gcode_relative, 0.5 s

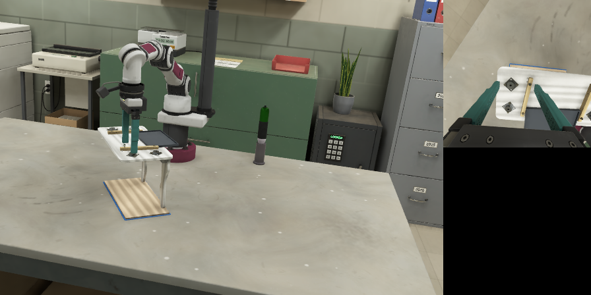R 545 14 220, -1 0 -100, -80 -60 1, 76. Camera 1778 473 669, -94 -15 -32, -19 98 9

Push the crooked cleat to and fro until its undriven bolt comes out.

G91 G1 X-0.8 Y0.2 Z3.0 A0.0 B-0.3 C-51.9 S63.3
